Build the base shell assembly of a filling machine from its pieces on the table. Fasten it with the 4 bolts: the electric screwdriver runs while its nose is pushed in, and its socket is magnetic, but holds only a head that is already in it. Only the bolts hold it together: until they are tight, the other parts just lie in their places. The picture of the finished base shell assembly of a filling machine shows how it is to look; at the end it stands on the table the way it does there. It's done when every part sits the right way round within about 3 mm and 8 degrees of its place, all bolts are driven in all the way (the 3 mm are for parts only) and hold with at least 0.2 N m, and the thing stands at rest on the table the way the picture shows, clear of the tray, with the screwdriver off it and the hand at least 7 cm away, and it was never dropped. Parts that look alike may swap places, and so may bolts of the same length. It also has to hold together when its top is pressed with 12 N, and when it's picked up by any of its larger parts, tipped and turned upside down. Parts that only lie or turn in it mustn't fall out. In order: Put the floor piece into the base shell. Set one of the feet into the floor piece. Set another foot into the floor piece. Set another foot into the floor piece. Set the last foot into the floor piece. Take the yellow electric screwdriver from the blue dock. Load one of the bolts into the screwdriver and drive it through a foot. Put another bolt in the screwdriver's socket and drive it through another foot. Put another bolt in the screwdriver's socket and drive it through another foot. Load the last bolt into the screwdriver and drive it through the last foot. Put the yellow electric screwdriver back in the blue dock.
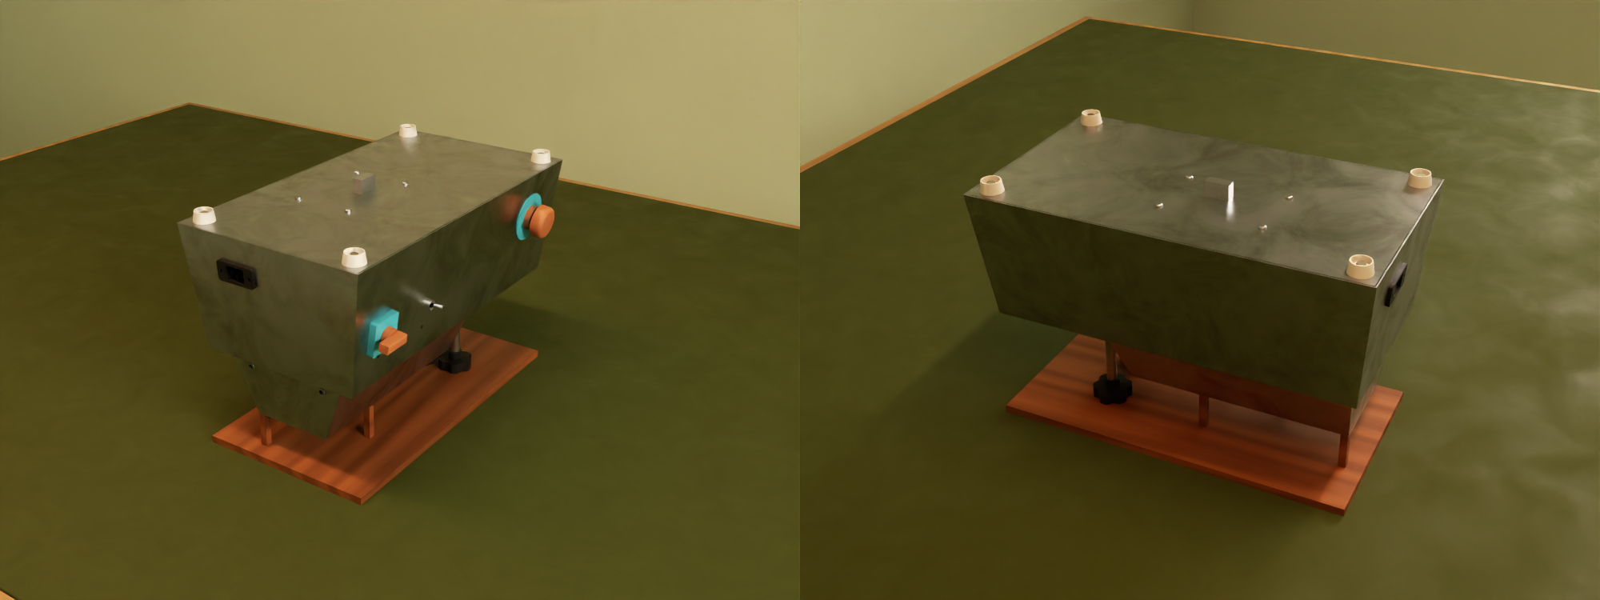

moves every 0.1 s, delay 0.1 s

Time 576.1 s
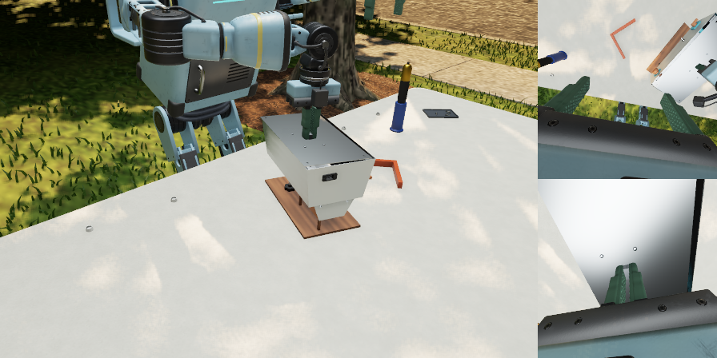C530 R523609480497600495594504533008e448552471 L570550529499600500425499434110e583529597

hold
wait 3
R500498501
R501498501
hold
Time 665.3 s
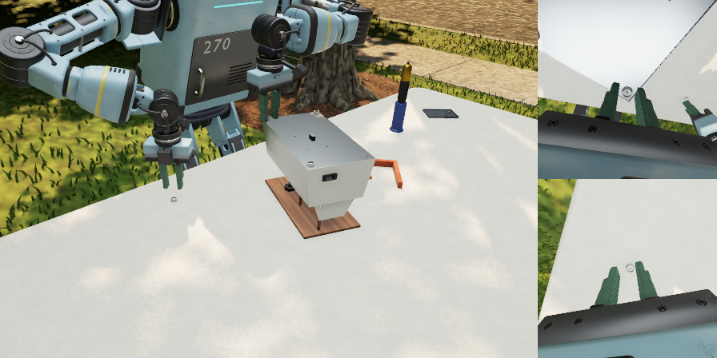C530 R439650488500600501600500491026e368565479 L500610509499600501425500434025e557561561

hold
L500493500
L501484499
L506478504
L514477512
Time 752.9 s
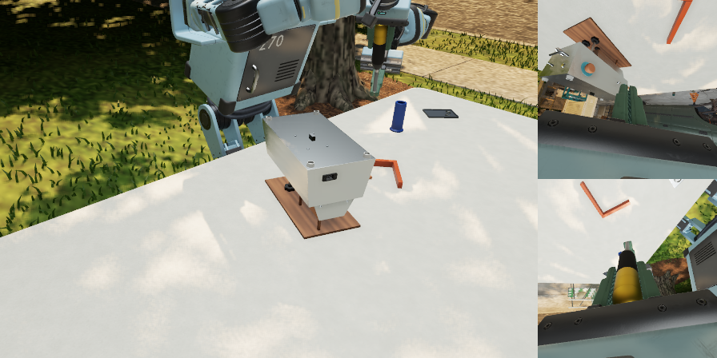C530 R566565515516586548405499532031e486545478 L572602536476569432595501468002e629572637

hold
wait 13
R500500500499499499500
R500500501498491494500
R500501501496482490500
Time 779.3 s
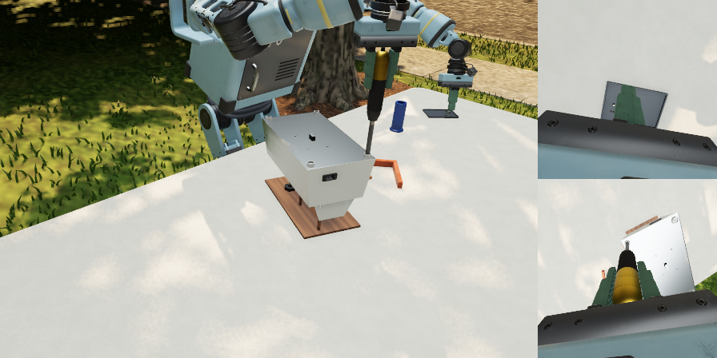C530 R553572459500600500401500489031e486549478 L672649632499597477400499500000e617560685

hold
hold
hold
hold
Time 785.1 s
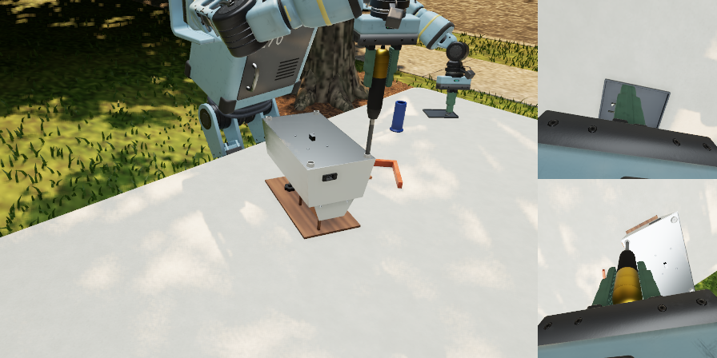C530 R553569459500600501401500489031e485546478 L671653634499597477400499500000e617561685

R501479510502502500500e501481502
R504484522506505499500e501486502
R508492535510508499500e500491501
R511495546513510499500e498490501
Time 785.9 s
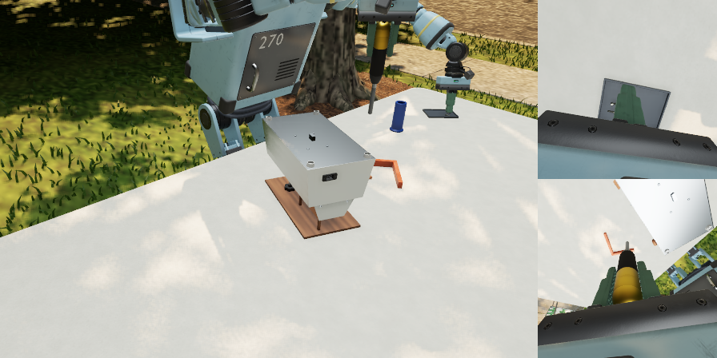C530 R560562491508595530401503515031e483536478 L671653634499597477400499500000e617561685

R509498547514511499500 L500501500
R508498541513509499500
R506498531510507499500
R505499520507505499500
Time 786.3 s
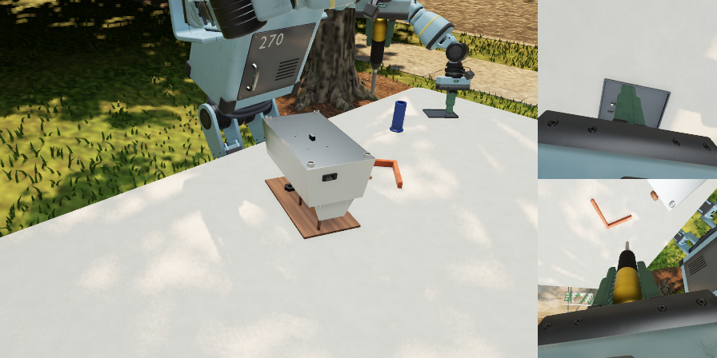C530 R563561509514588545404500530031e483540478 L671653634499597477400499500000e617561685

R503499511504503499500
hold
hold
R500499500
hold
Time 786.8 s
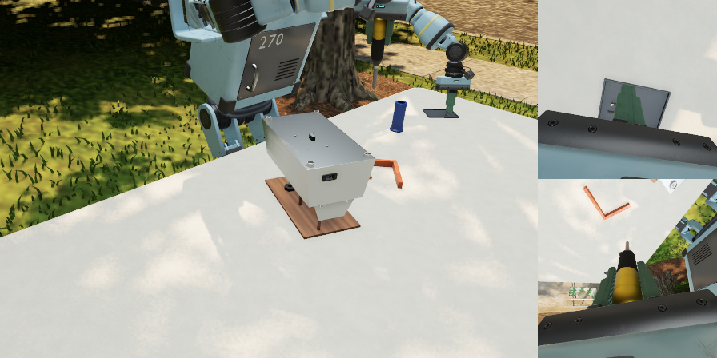C530 R564561511516586548405500532031e483541478 L671653634499597477400499500000e617561685

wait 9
L500501499
L500503498501500499500
L500504497
L500504497500500500500
L500503498
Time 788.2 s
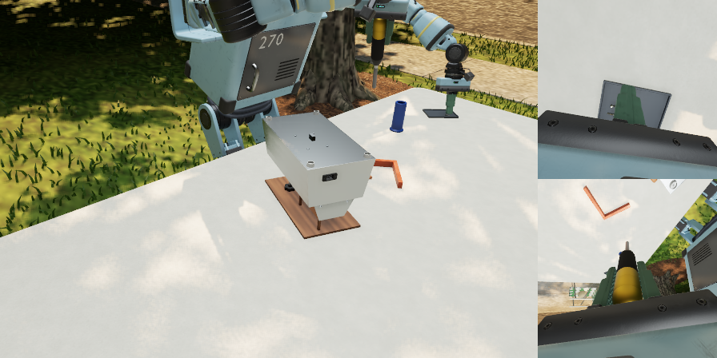C530 R564561511516586548405500532031e483541478 L671654633500597478400500500000e618562684

L500503499
L500502499
L500502499
L500502499
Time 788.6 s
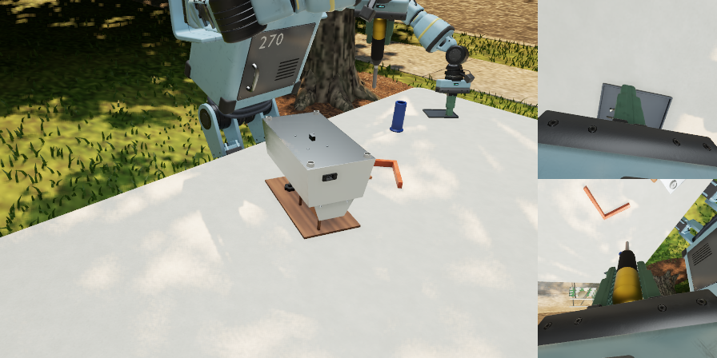C530 R564561511516586548405500532031e483541478 L671655632500597477400500500000e618563683

L500502499
L500502499
L500502499
L500500500
hold
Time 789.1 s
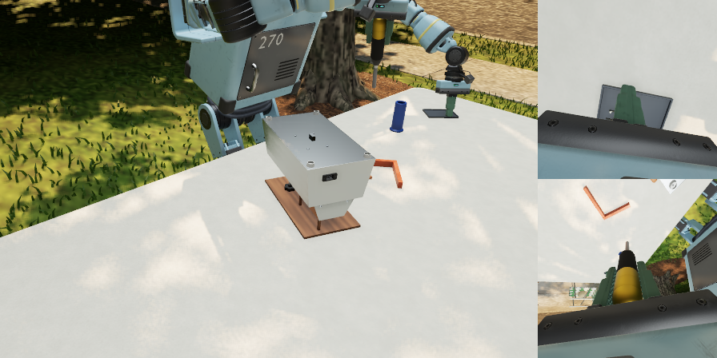C530 R564561511516586548405500532031e483541478 L671656632500597477400500500000e618563683

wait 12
L500500501
L500500503
L500501506
L498500507
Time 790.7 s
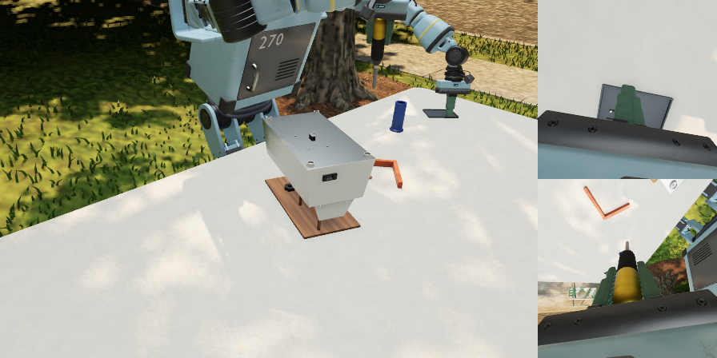C530 R564561511516586548405500532031e483541478 L671656633500597477400500500000e618563684

L496500506
L495500506
L494500506
L494499506
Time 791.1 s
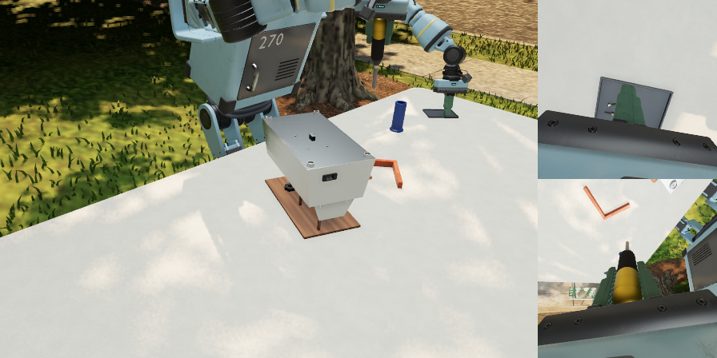C530 R564561511516586548405500532031e483541478 L670656636500597477400500500000e617561686

L495500505
L496500505
L495499505
L497495502
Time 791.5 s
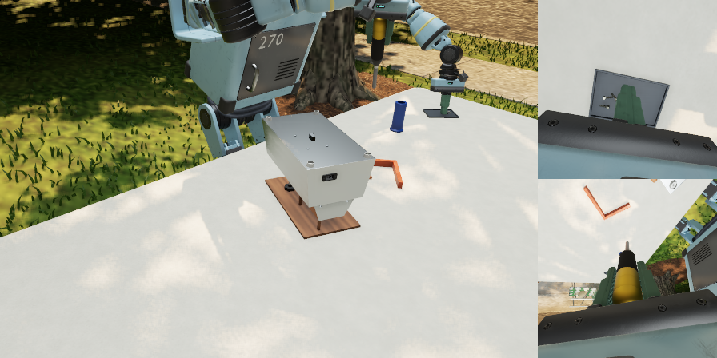C530 R564561511516586548405500532031e483541478 L668656638500597477400500500000e616559688

L499490498500500500514
L500485496500500500508
L500482498500500500510
L500485498
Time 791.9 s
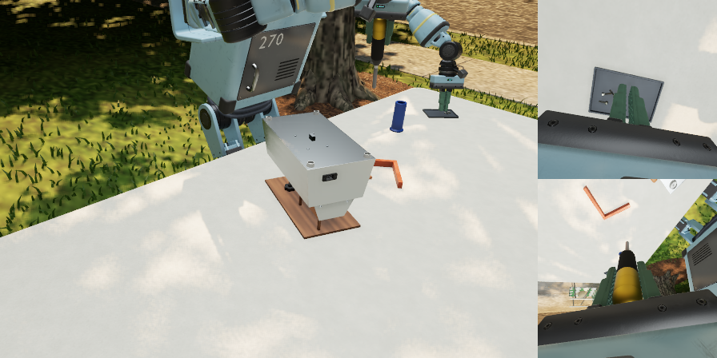C530 R564561511516586548405500532031e483541478 L667651637500597477400500499006e615556689

L500489499
L500494499
hold
hold
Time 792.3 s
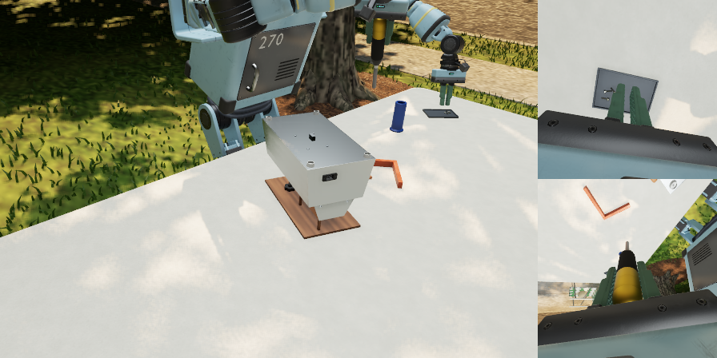C530 R564561511516586548405500532031e483541478 L667647637500597477400500500010e614555690

hold
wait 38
L501500501500497500500
L504499502500491500500
L507497504500483500503
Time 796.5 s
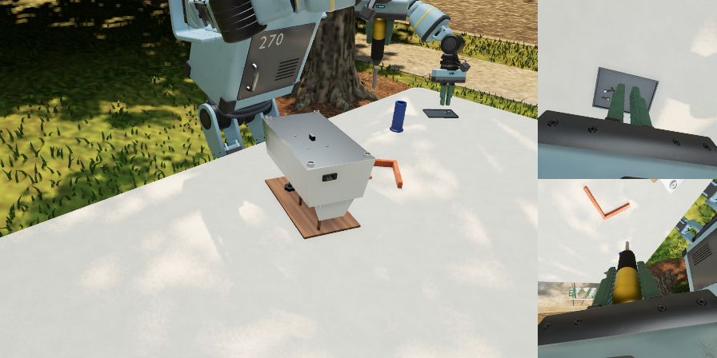C530 R564561511516586548405500532031e483541478 L668647637501597478400500493010e614555690

L510495506501474500500
L513494508501465500494
L516492510501457500500
L517492511501453501491
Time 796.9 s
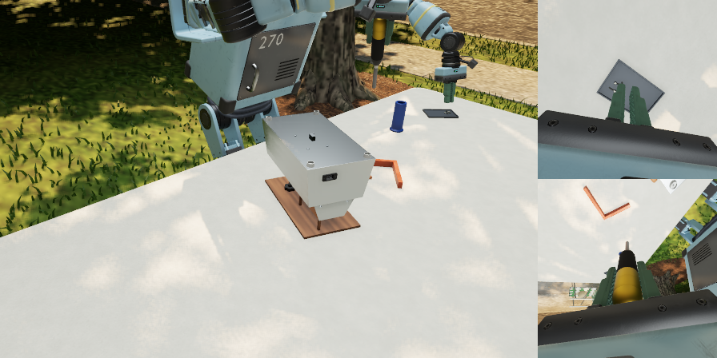C530 R564561511516586548405500532031e483541478 L673644641512598482416500445004e614553691

L517492512501452501500
L515493512501453500500
L512496510500457499500
L508502506499465499500
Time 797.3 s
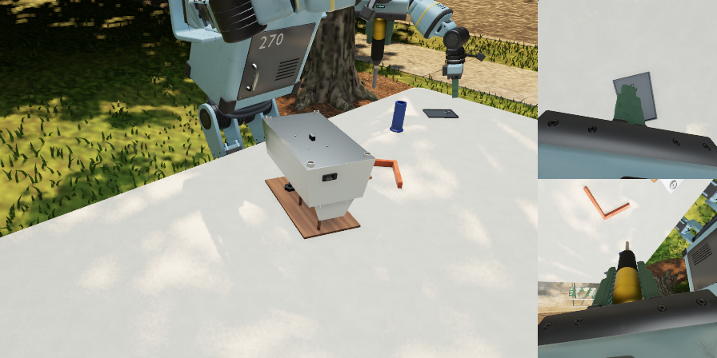C530 R564561511516586548405500532031e483541478 L680641645519598495471500404000e614554690

L504512503499473498500
L502518501499481498500
L500518501500491499500
L499513501
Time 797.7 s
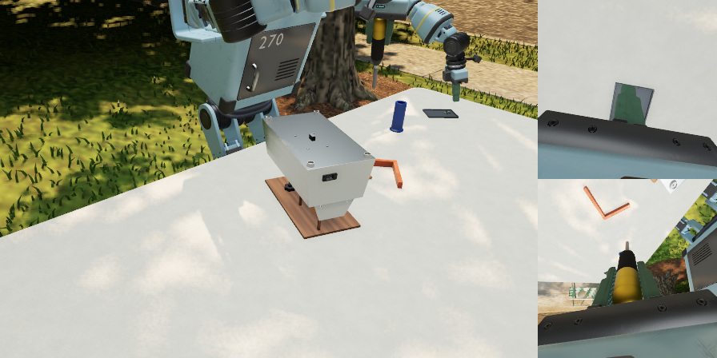C530 R564561511516586548405500532031e483541478 L681647646522598500500500400000e616557688

L499507500
hold
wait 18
L500501500
L499503499
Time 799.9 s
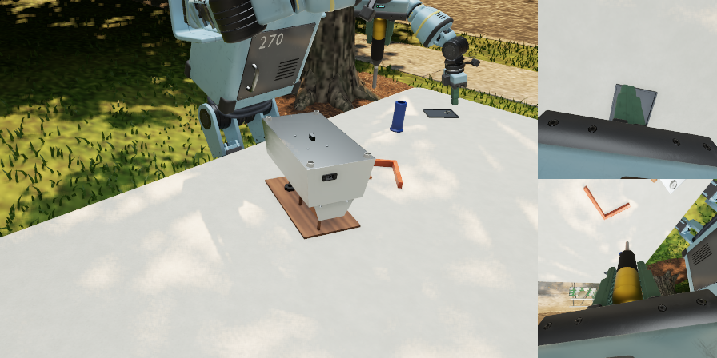C530 R564561511516586548405500532031e483541478 L681649646522598500500500400000e616558688

L498505499499499500500
L498506499
L498505500
L499505500
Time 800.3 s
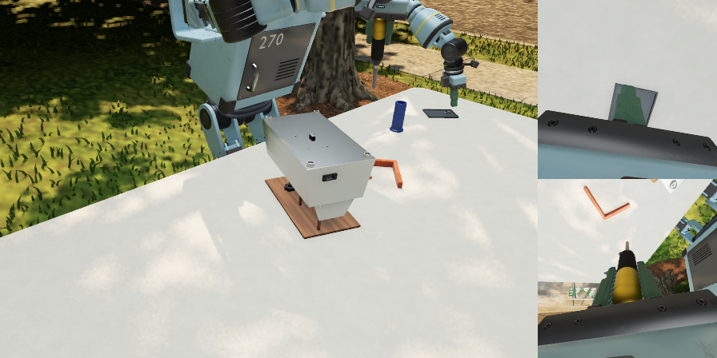C530 R564561511516586548405500532031e483541478 L680651646522598499501499400000e616559687

L499505500
L498505499
L500504499
L501504500
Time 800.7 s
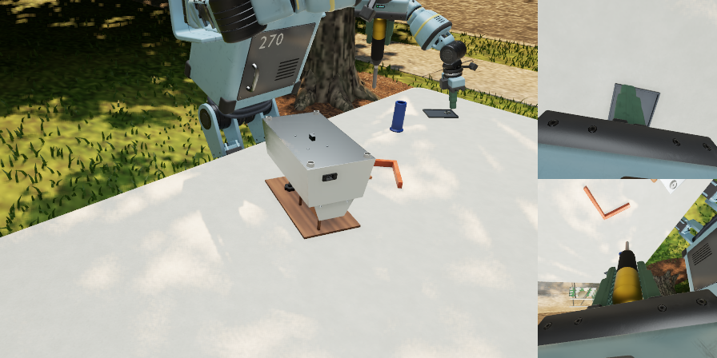C530 R564561511516586548405500532031e483541478 L680653646522598499501499400000e616560687

L502504500
L502503500
L501502501
L501502501
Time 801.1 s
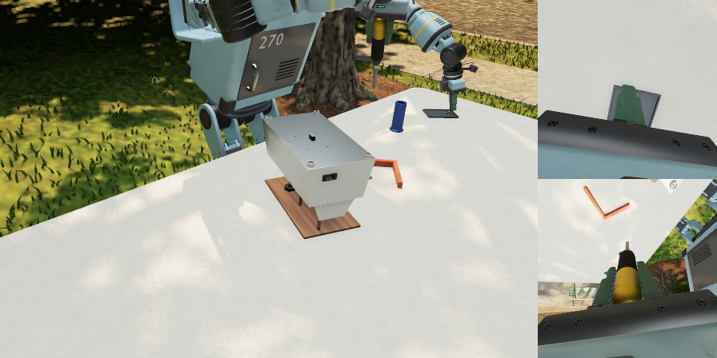C530 R564561511516586548405500532031e483541478 L681655646522598499501499400000e616561686

hold
L501502500
L501502500
L501502500
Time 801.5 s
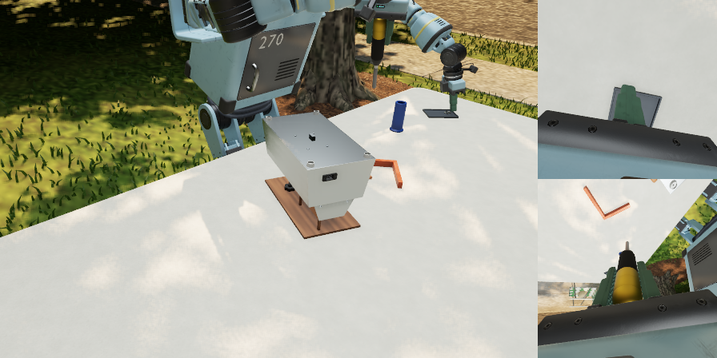C530 R564561511516586548405500532031e483541478 L681656646522598499501499400000e617562686

L500500500
hold
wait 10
L499500500
L496501500
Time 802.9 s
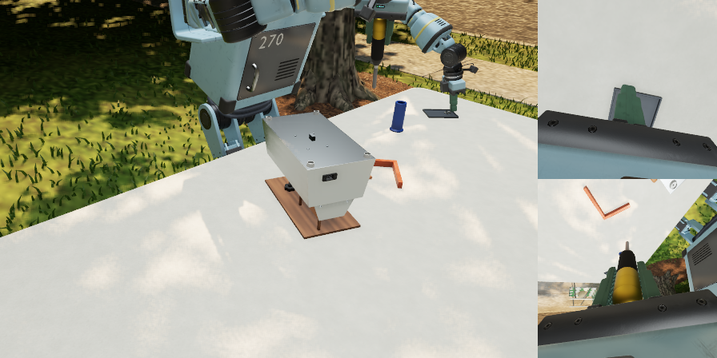C530 R564561511516586548405500532031e483541478 L681656646522598499501499400000e617562686

L493501500
L491501500
L491500500
L491500500
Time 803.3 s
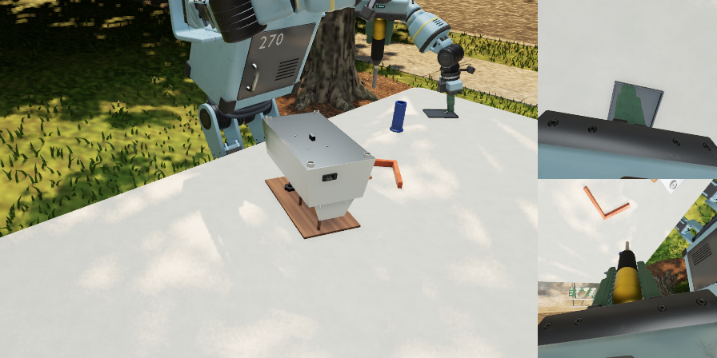C530 R564561511516586548405500532031e483541478 L677656646522598499501499400000e616560687

L491500500
L491500500
L491500500
L491500500
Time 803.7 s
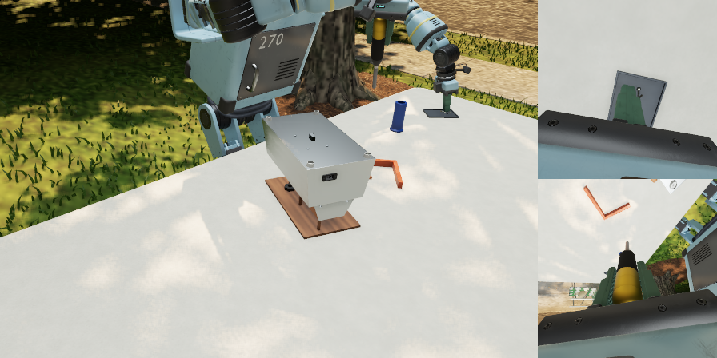C530 R564561511516586548405500532031e483541478 L673656646522598499501499400000e615558689

L491499500
L491499500
L491500500
L492500500
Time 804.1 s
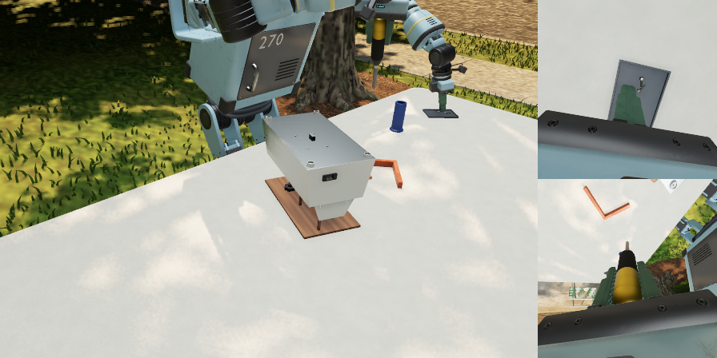C530 R564561511516586548405500532031e483541478 L669656646522598500501499400000e614556690

L494499500
L499495500
L503490501500500500514
L503484500500500500508
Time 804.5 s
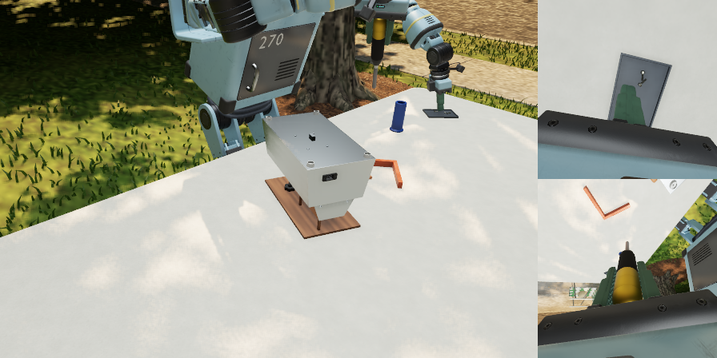C530 R564561511516586548405500532031e483541478 L669654646522598500501499400005e614554691

L501482499500500500505
L501486499
L501491500
L500496500
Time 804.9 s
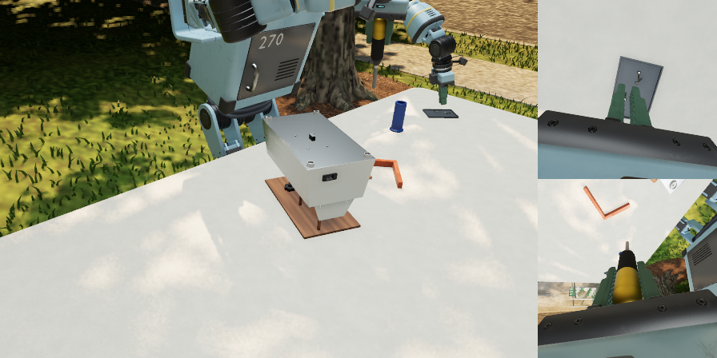C530 R564561511516586548405500532031e483541478 L669647646522598500501499400009e613551692

hold
hold
L500500500
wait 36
L498496500500499502500
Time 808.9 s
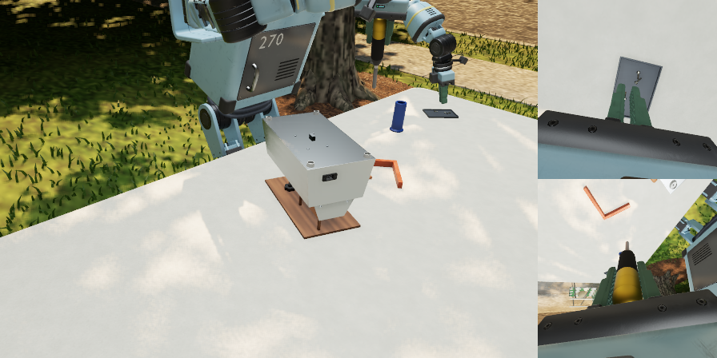C530 R564561511516586548405500532031e483541478 L669647646522598500501499400009e613551693

L495488499500498507500
L493491499500497510500
L493506499500496511500
L496515499500497509500
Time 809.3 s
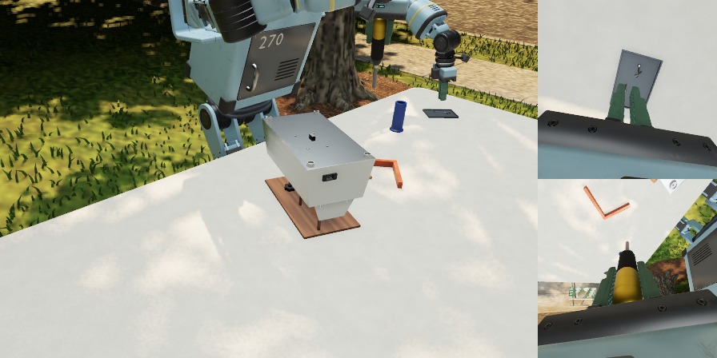C530 R564561511516586548405500532031e483541478 L666646645509600500505500400009e613552692

L499516500500499505500
L500511500
hold
hold
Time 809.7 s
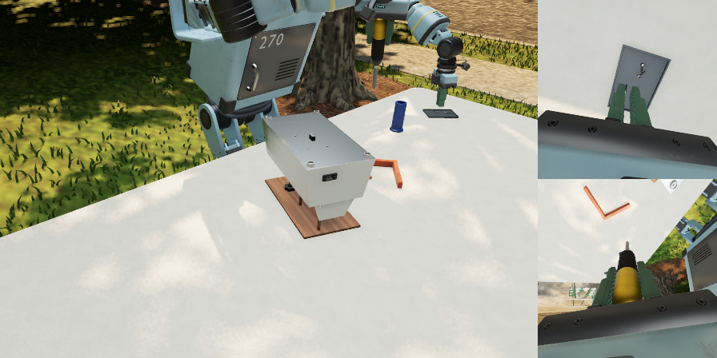C530 R564561511516586548405500532031e483541478 L666650645505600500506500400009e615556690

hold
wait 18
L499502500
L499504500
L499505500
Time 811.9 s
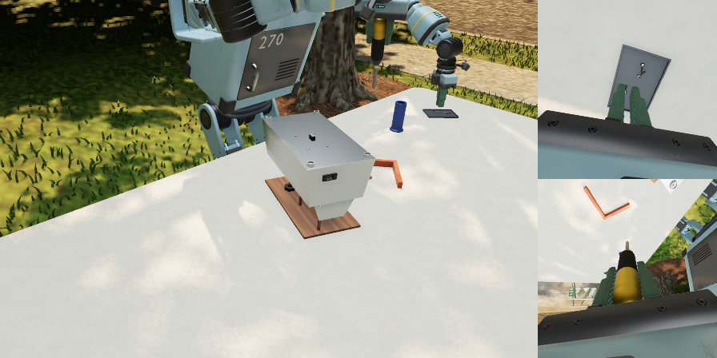C530 R564561511516586548405500532031e483541478 L666651645505600500506500400009e615556689

L499505500
L498505500
L498505500
L498504500
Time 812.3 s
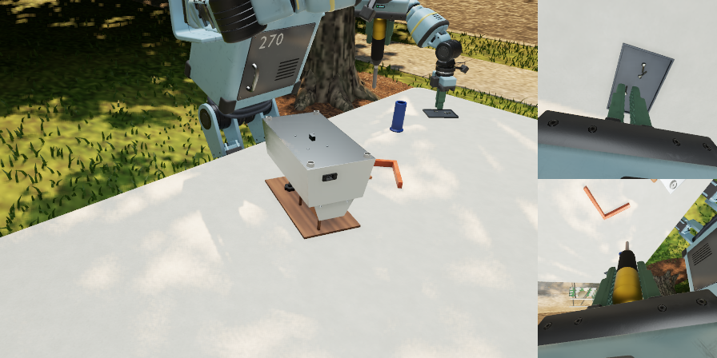C530 R564561511516586548405500532031e483541478 L665653645505600500506500400009e615557689

L498504500
L500505500
L501505501
L502504501
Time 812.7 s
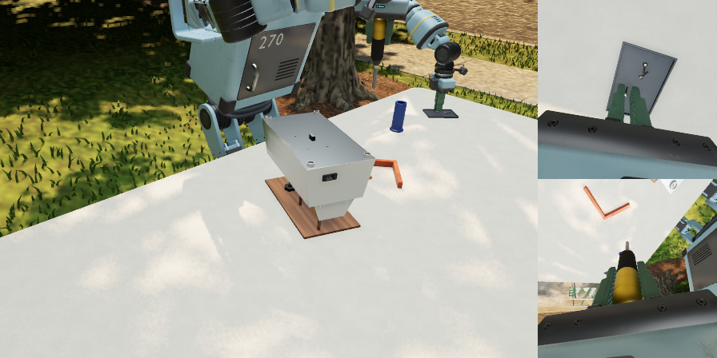C530 R564561511516586548405500532031e483541478 L665655645505600500506500400009e615558689

hold
L501502500
hold
L501502500
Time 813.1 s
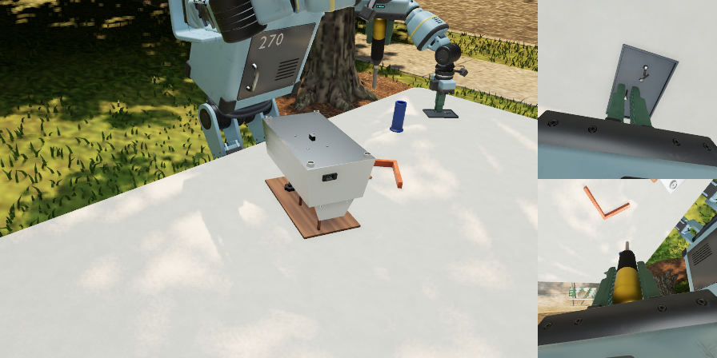C530 R564561511516586548405500532031e483541478 L666656645505600500506500400009e615559688

L502502501
hold
L501501500
L500502500
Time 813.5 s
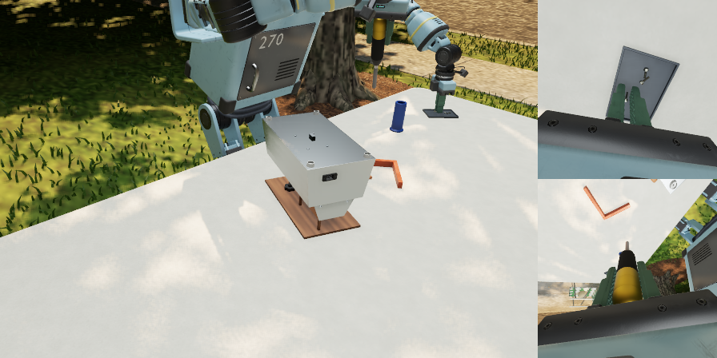C530 R564561511516586548405500532031e483541478 L666657645505600500506500400009e616560688

L501502500
L500500500
hold
hold
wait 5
